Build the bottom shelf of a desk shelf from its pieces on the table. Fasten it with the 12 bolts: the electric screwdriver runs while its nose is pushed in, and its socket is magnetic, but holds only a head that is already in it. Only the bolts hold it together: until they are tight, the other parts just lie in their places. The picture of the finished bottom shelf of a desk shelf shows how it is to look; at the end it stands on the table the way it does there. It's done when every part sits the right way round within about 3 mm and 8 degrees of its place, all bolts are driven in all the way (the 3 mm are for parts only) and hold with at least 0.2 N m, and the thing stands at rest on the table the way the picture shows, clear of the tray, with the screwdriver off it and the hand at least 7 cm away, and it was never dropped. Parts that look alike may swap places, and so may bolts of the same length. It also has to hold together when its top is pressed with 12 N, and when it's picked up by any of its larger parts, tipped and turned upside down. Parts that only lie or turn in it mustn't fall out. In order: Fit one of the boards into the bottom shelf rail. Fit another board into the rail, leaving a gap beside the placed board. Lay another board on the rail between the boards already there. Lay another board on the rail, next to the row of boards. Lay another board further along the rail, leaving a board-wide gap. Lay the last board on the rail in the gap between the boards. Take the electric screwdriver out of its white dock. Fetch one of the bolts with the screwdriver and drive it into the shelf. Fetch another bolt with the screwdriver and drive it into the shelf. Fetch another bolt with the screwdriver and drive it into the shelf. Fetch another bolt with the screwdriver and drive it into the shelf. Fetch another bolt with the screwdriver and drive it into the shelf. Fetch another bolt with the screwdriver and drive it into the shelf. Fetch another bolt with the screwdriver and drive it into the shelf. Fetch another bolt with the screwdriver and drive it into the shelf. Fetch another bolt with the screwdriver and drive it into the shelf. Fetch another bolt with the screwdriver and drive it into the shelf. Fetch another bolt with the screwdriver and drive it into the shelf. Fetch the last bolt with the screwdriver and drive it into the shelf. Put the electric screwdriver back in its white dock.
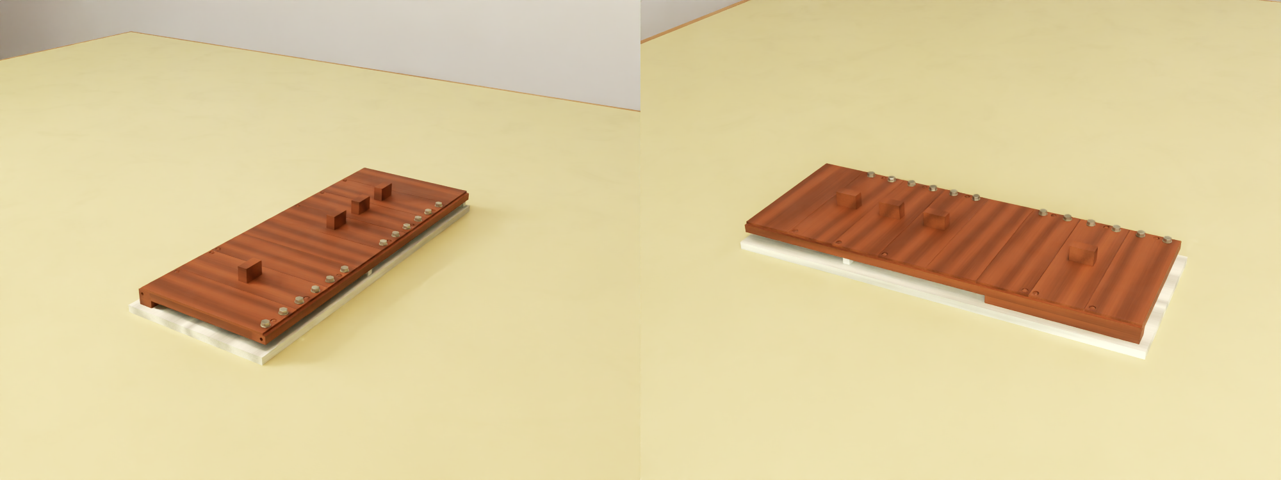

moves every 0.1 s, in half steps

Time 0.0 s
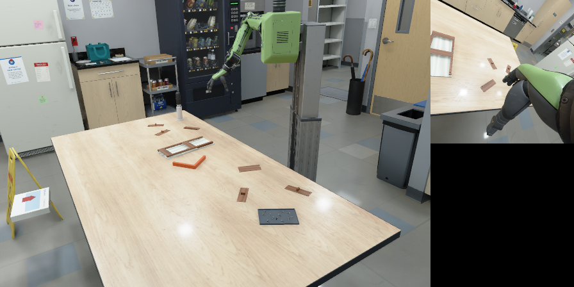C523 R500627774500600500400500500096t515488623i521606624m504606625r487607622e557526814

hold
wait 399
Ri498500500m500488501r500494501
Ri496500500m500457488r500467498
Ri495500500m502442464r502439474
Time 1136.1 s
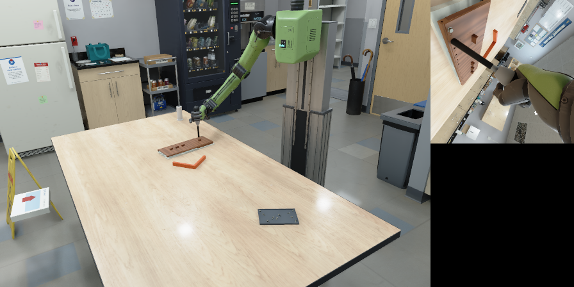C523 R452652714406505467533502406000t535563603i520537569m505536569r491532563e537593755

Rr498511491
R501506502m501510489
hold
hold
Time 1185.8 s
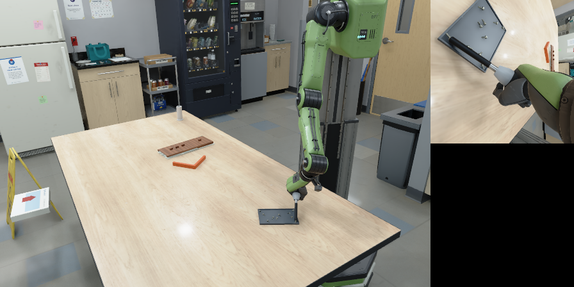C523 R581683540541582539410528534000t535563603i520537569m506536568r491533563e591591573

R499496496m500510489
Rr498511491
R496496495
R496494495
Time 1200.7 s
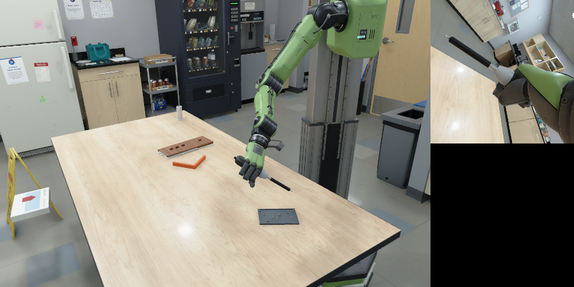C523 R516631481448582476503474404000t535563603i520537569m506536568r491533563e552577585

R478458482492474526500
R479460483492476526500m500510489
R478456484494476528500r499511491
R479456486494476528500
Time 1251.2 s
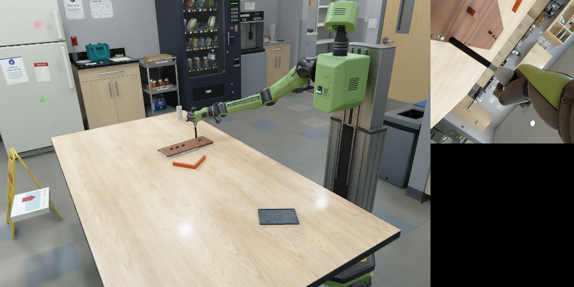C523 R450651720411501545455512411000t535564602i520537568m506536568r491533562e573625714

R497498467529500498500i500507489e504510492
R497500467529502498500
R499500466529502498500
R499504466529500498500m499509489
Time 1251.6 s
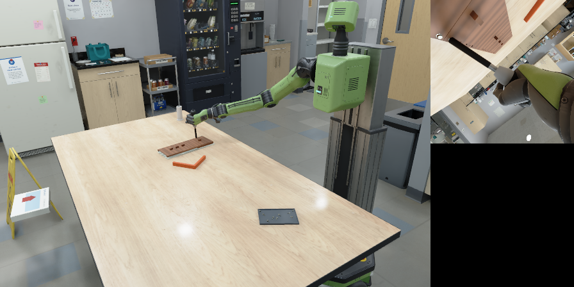C523 R449651713411493546454531416000t535564602i520537568m506536568r491533562e574627712

R497504467529500498500
R497506470526500498500r498511491
R499504476522498498500i501507489
R500498487512498499500
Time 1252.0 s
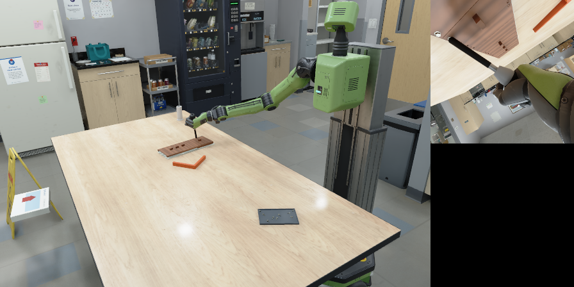C523 R449652707411486544455545423000t535564602i520537568m505536568r490533562e573630709

R499492496504500499500r499511491
R494486499m500510490
R492484499501502502500
hold
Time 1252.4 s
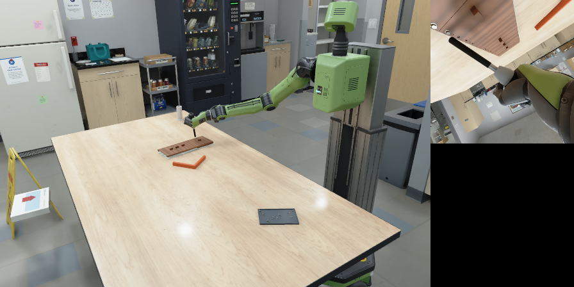C523 R447649707412484545453545424000t535564602i520537568m505536568r490533562e572630708

Ri502507489
Rm501509490
Rr500511491
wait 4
R503498500499500498500i501507489
hold
Rm499509489
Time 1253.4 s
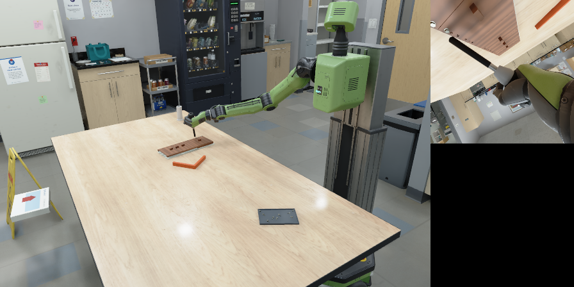C523 R447649707412484545453545424000t535564602i520537568m505536568r491533562e572630708

hold
Ri500507489r498511492
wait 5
Rm500510490
Ri501507489r500511491
hold
hold
hold
hold
Rm501509490
hold
Ri502507489
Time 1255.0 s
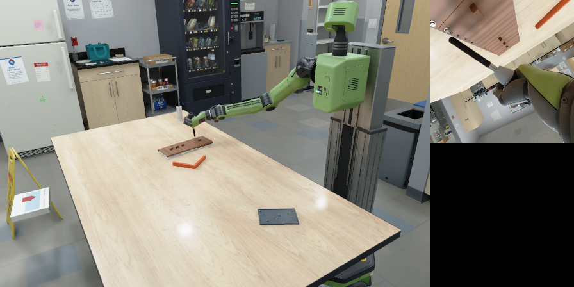C523 R447649707412484545453545424000t535564602i520537568m506536568r491533562e572630708

hold
Rm500509489
hold
Rr498511491
Ri501507489
hold
hold
Rm499509490
hold
Ri500507489
Rr499511491
hold
hold
hold
hold
Ri501507489r500511491
Rm501509490
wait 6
Ri501507489r499511491
Rm499509490
hold
hold
hold
hold
hold
Rr498511491
hold
hold
Rm500510490
Ri502507489
Rr499511491
hold
hold
Rm501509489
hold
Ri501507489
Rr499511491
hold
hold
Rm500510490
hold
Ri500507489
Rm499509490r500511491
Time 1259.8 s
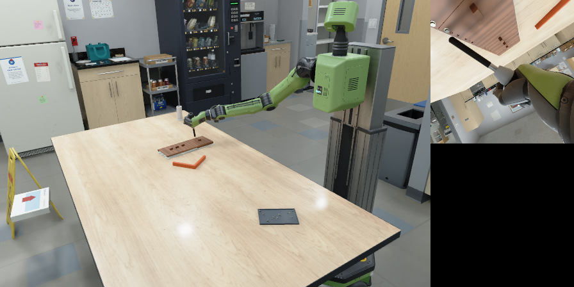C523 R447649707412484545453545424000t535564602i520537568m506536568r491533562e572630708

hold
hold
hold
Rr499511491
hold
Ri501507489
hold
hold
Rm500509489
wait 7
Rr498511491
Rm501510490
Ri502507489
hold
hold
Rr499511491
hold
Ri501507489m500509489
hold
Rr499511491
Rm499509490
hold
hold
hold
Ri500507489
hold
hold
hold
hold
hold
Ri501507489m500510490
hold
hold
hold
Rm501509490r500511491
hold
hold
Rr499511491
hold
Rm500509489
Ri501507489
hold
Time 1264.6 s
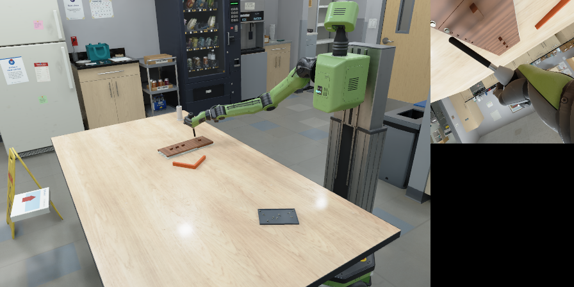C523 R447649707412484545453545424000t535564603i520537568m505536568r491533562e572630708

hold
hold
Rm499509490
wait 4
R506496495497496500500
R513490485496490501500r498511491
R521482471494484505500
R532478457489476506500
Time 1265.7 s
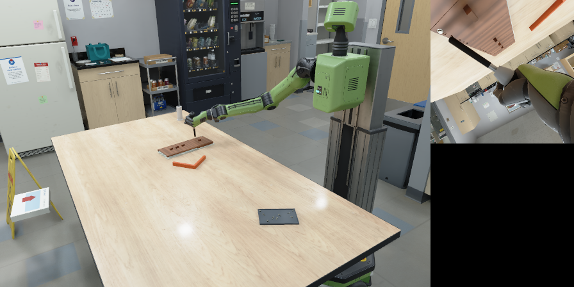C523 R449648704410483540457542420000t535564603i520537568m505536568r490533562e574629710

R541478445485470504500
R547482443484468502500m500509490
R550486444484468499500r499511491
R554492443484468495500i502507489
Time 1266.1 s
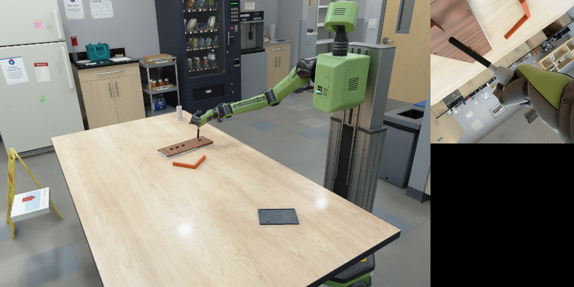C523 R457644692404485521475532409000t535564603i520537568m505536568r490533562e580626717

R557494443484468492500
R557498446483470491500m501510490
R558500447483470488500
R561502448483470485500
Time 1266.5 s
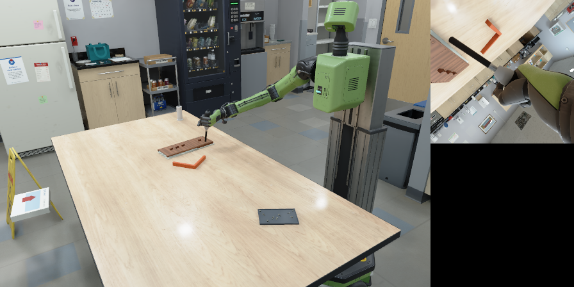C523 R469645679400492501497521402000t535564603i520537568m506536568r490533562e585621723

R562500449483472485500i501507489r499511491
R562502449485472484500
R558502455485474484500
R549502465488478484500
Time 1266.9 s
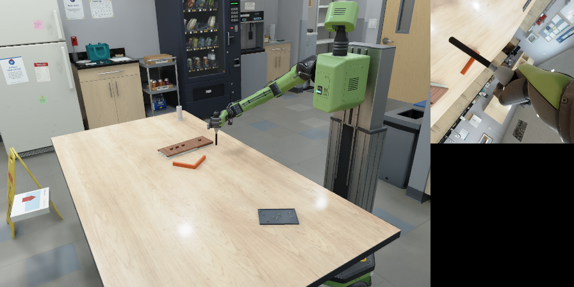C523 R481646668402502482518509402000t535564603i520537568m506536568r491533562e587616727

R536498475491484489500m499509489
R520498487i500507489r500511491
hold
hold
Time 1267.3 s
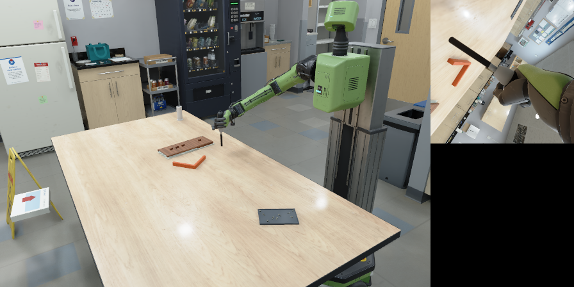C523 R486646665403505475525505403000t535564603i520537568m505536568r491533562e588614729

R500498500500500497500
hold
hold
Rr499511492
Ri501507489m500510490
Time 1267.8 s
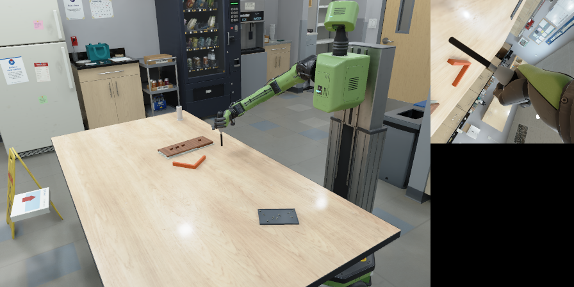C523 R486646665403506475525505403000t535564603i520537568m505536568r491533562e588614729

hold
B500500501
R502496496 B500500506
R506494488500498500500 B500500514
R508488478 B500500525
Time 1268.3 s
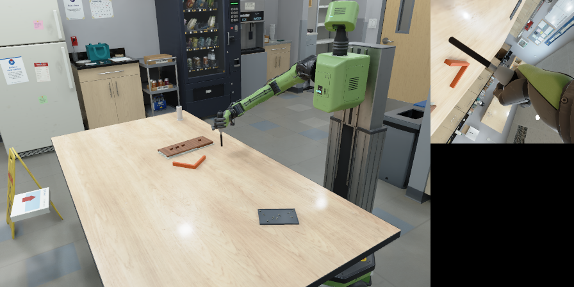C523 R486645661404506473527504404000t535564603i520537568m505536568r491533562e586614728

R512484473500496500500 B500500534
R515482471500496500500 B500500543
R516484472500496500500 B500500550
R516484475499496498500 B500500558
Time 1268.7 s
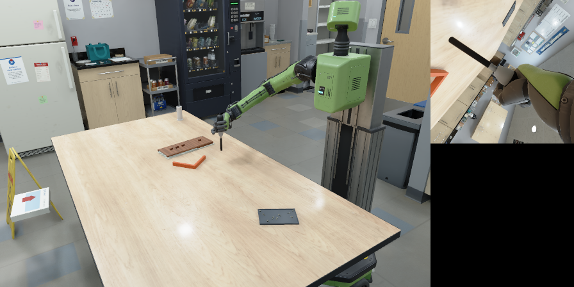C523 R486643640408505462539504408000t535564603i520537568m505536568r491533562e575613720

R517484479499494498500 B500500565
R516486482 B500500570
R515488483500496500500r498511491 B500500575
R514490489500496500500 B500500579
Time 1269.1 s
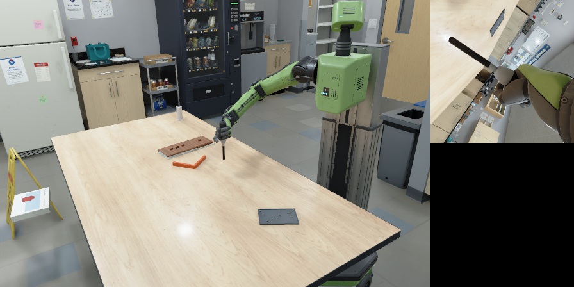C523 R491640601420505440561504420000t535564603i520537568m505536568r491533562e557612704

R514490489 B500500582
R512492493502498499500 B500500584
R509494495502498499500 B500500585
R506494498m501509490r499511491 B500500585
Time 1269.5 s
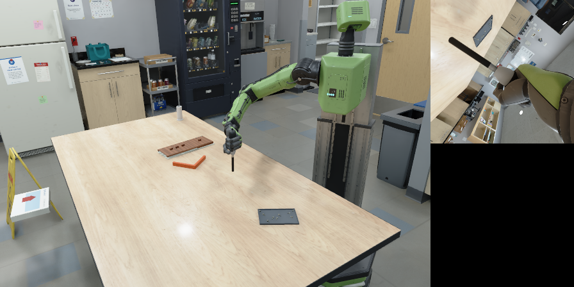C523 R504638563439505421579504439000t535564603i520537568m505536568r490533562e540611681

B500500583
R500498500 B500500582
R497502502 B500500578
R494504502 B500500573
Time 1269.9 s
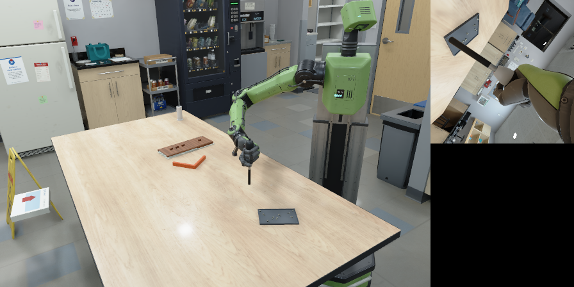C523 R523638531460505409591504460000t535564603i520537568m506536568r490533562e530611654

R490506503502502499500m500509490r500511491 B500500568
R487506503502504499500i502507489 B500500562
R483508501 B500500554
R480510500500504500500 B500500546
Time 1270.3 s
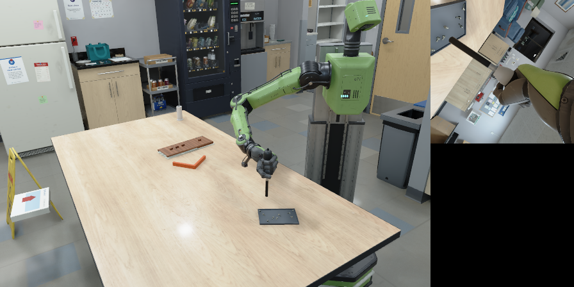C523 R540640510475505403597504475000t535564603i520537568m506536568r491533562e527612632

R478510502501504502500 B500500538
R474512502503504500500m499509490 B500500530
R471512502503504500500i501507490 B500500521
R471514502502506499500 B500500511
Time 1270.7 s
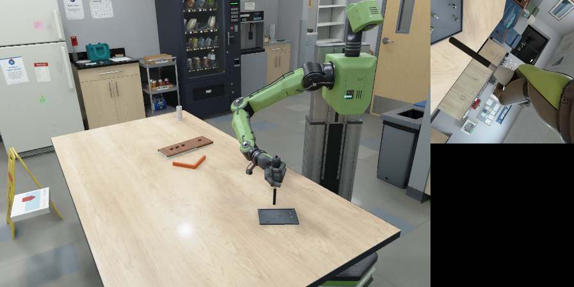C523 R545643501481506402598504482000t535564602i521537568m505536568r491533562e527613621

R468514502i500507490r498511492
R471512502503504500500
R478508502
R488504501501502502500
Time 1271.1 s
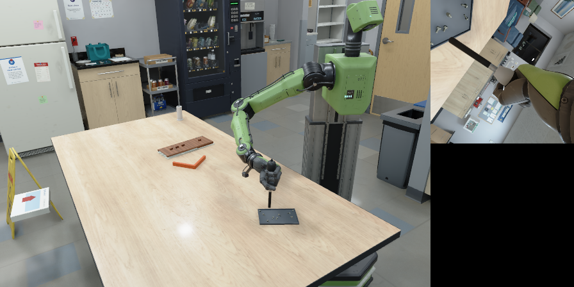C523 R541645500480506402598505480000t535564603i520537568m505536568r490533562e528613620

hold
hold
hold
hold
hold
Rm500510490r500511492
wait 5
R502500499500502500500
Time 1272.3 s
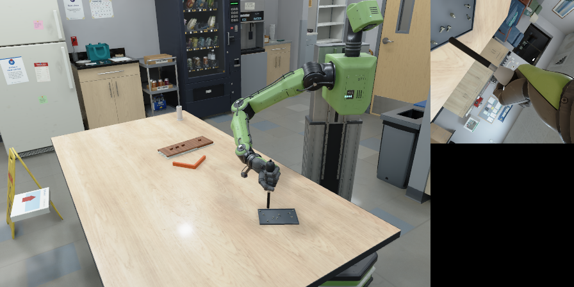C523 R539646500479506402598505479000t535564603i520537568m505536568r491533562e528613620

R502506496499506498500i501507490
R505514496498510497500
R503526500498512497500
R502528503500510497500m501510490r499511491
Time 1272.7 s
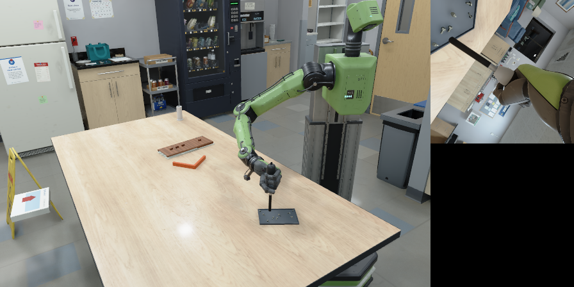C523 R540649500473504404596503473000t535564603i520538568m505536568r491533562e531619621

R500516503502506499500
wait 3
Rm500510490r498511492
hold
Rm499510490
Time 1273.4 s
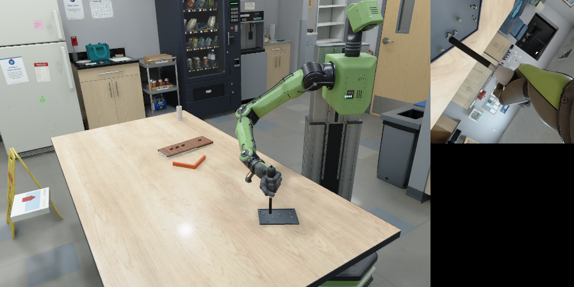C523 R539651500471504405596503471000t535564603i520537568m505536568r490533562e533621622

hold
hold
hold
hold
hold
Rr499511491
hold
hold
hold
Rr500511492
hold
hold
hold
hold
Rm501510490
hold
hold
hold
Rr499511491
Rm500510490
hold
Rr498511491
Rm499510490
hold
hold
Ri502507490
hold
hold
hold
Ri501507490r499511492
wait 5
Rm500510491r500511491
Ri500507490
hold
hold
hold
hold
Rm501509490
Rr499511491
hold
hold
Rm500509490
hold
Ri501507489
Rr498511492
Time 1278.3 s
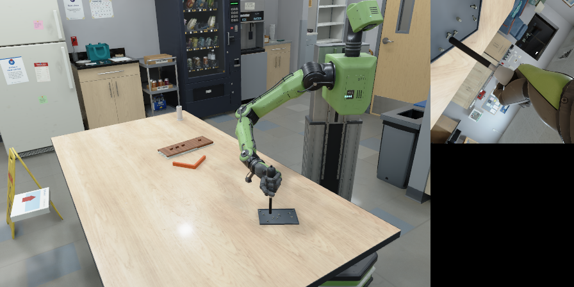C523 R539651500471504405596503471000t535564603i520537568m506536568r491533562e533621622

Rm499509490
hold
hold
hold
hold
hold
hold
Rm500509490r499511491
hold
Rr500511491
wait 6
R501504494500508500500
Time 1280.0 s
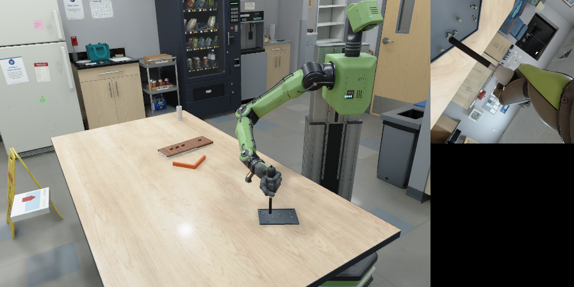C523 R539651500471504405596503471000t535564603i520537568m505536568r491533562e533621622

R498510481501520502500i502507490m501509490
R498512478501522502500
R499506488503512500500
Ri501507490
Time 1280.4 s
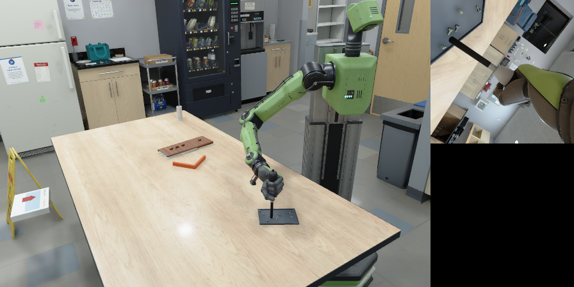C523 R538653497459504409591504459000t535564602i521537568m506536568r491533562e537628621

Rm500509490r498511492
hold
hold
Rm499509490
hold
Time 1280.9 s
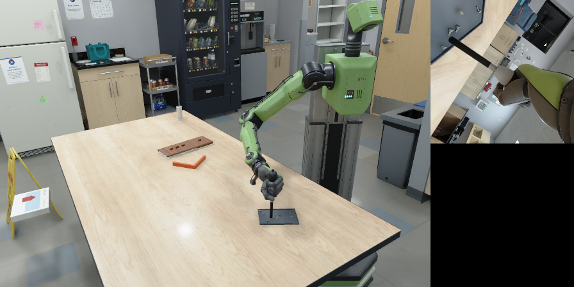C523 R538653497459505409591504460000t535564602i520537568m506536568r490533562e537627621

Ri500507490
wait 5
Ri501507490r500511491
hold
hold
Rm500509490
hold
hold
hold
hold
Rr499511491
hold
hold
Rm501509490
hold
hold
Ri501507490
Rr498511492
Rm500509490
hold
hold
hold
Rm499509490
hold
hold
Rr499511491
hold
hold
hold
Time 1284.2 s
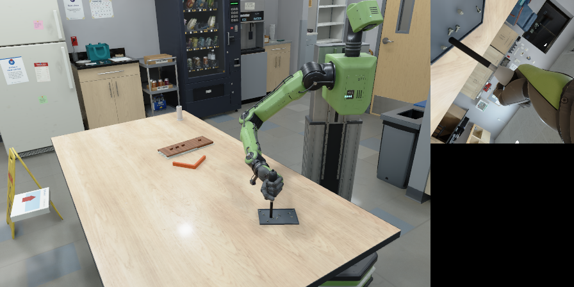C523 R538653497459505409591504460000t535564603i520537568m505536568r491533562e537627621

Rr500511491
hold
hold
Rm500510490
hold
hold
hold
hold
Rr499511492
hold
Rm501509490
hold
hold
hold
Rr498511491
hold
Rm500510490
hold
hold
Rm499509490
hold
hold
hold
Rr499511492
hold
hold
Rr500511491
hold
hold
hold
Rm500510490
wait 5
Rr499511492
hold
hold
hold
R508500504
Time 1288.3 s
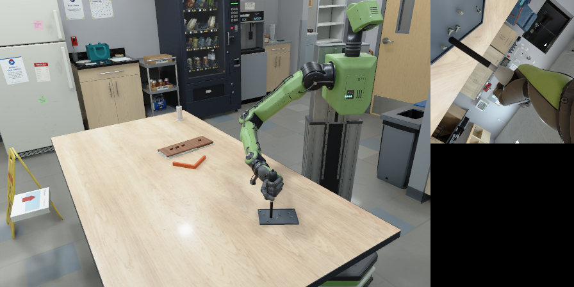C523 R538653497459505409591504460000t535564603i520538568m505537568r491533562e537627621

R519500508500496500500m501509490r498510491
R520502510
R511502507
R502502503
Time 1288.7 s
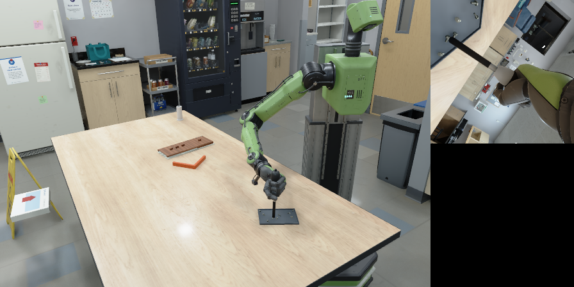C523 R541654499461504408592504461000t535564603i520538568m506536568r490533562e538628622

hold
R500502500m500510490
R500504500502502499500
R494504499
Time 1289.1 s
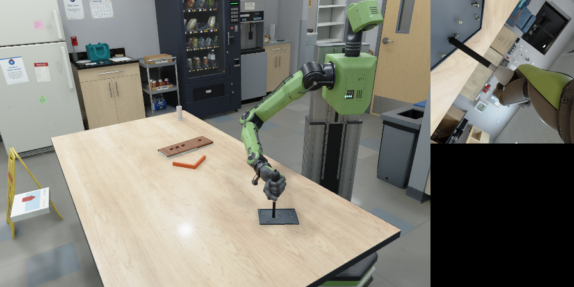C523 R541655499461504408592504461000t535564603i520538568m506536568r490533562e538628622

R488502497r499511492
R482502496501502502500
R482502496r500511492
R482502496m499509490
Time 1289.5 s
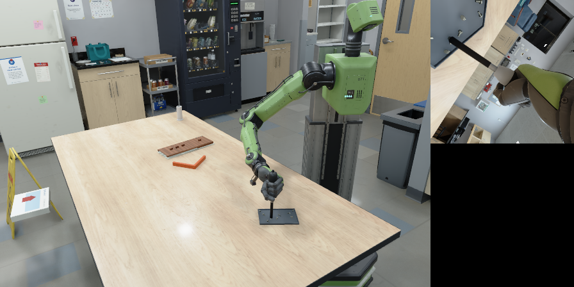C523 R538655498459505409591504460000t535564603i520538568m506537568r491533562e537628622

R482500496
R481500495498502501500
R481500492498504501500
R480500490500506500500
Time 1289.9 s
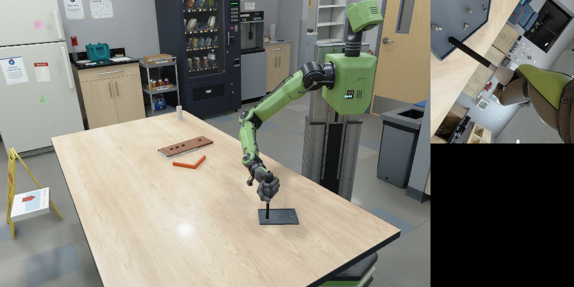C523 R534655497458505409591504458000t535564603i520538568m505536568r491533562e537627620

R480502490500506500500
R481500489500506500500
R483500491500506500500
R485500491498504501500
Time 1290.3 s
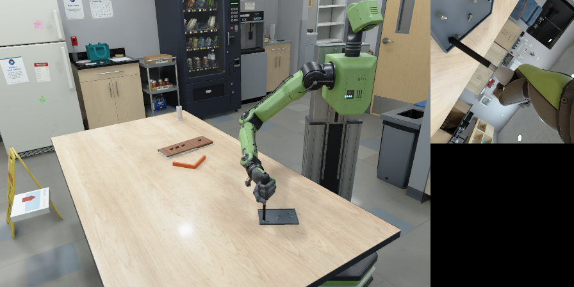C523 R530655496454505411589504454000t535564603i520538568m505536568r491533562e537628619

R489500493498504501500
R494500492500504500500m500510490
R495502494500504500500r499510491
R496500495
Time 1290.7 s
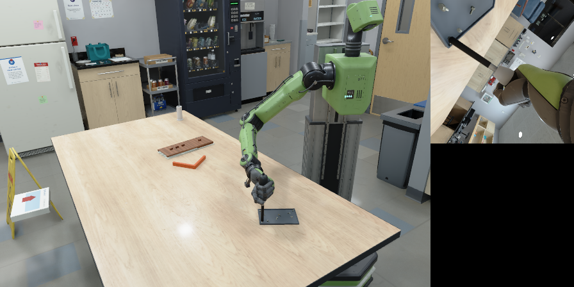C523 R528655494451505413587504452000t535564603i520538568m505537568r491533562e538629617

hold
hold
R503498500
R504496499500498500500m501509490
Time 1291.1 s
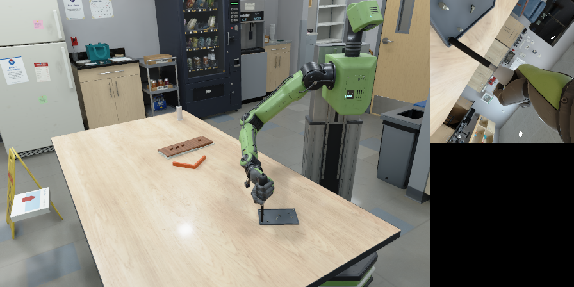C523 R528655494451505413587504451000t535564603i520538568m505536568r491533562e538629617

R504494499
R503492500500498500500
R501492502500498500500
R496494501
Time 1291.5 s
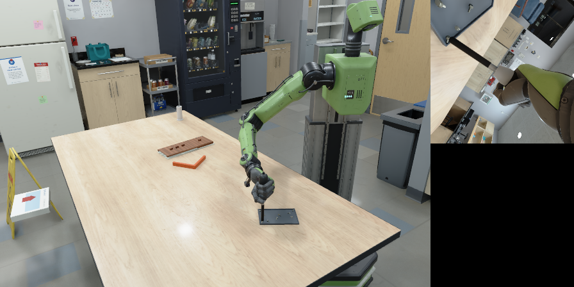C523 R528654494453505412588504453000t535564603i520538568m506536568r491533562e537628617

R484494499
R482496499m500510490
R490496500
R497498500r498511492
